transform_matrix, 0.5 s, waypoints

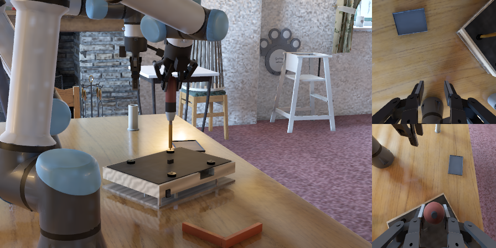R 427 111 278, 0 47 -88, 100 2 1, 33. L 370 329 252, -1 -1 -100, -26 -97 1, 40. Camera -56 -1439 525, 32 92 -22, 95 -32 2
right matrix: -0.022 1.000 -0.003 0.427 0.883 0.021 0.469 0.111 0.468 0.007 -0.883 0.278; gripper: 0.033
left matrix: 0.965 -0.261 -0.007 0.370 -0.261 -0.965 -0.009 0.329 -0.004 0.011 -1.000 0.252; gripper: 0.040

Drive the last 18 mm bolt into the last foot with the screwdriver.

right matrix: -0.022 1.000 -0.002 0.427 0.882 0.020 0.470 0.111 0.470 0.008 -0.883 0.279; gripper: 0.023
